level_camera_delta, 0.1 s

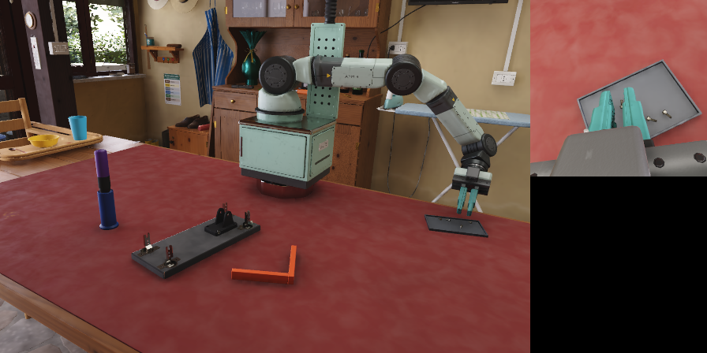R 565 426 989, -40 62 -68, -86 0 51, 14. Camera 1240, 1 33 94, 100 -2 0

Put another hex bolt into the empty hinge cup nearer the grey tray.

R500502500500500500500
